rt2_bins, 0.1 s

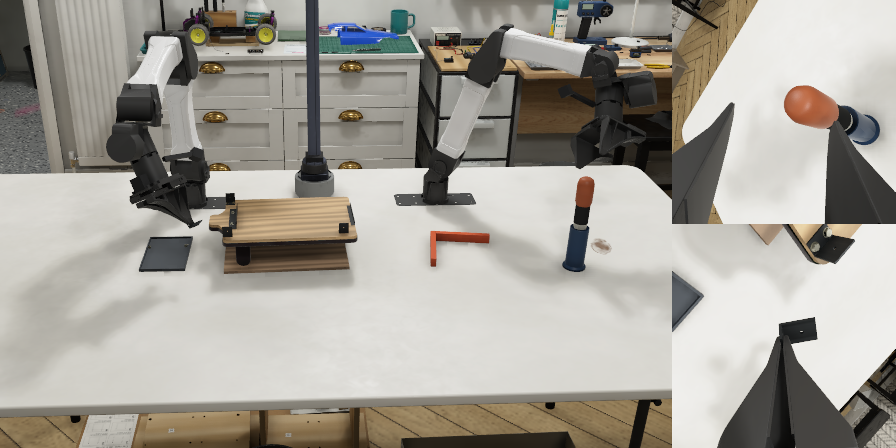R 410 -265 128, 34 38 -86, 38 78 49, 1. L 382 553 238, 79 -22 -57, -61 -40 -68, 65. Camera 1876 -40 835, -90 5 -44, 5 100 0

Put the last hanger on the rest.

0 122 147 131 135 126 146 255 129 121 136 148 126 117 46
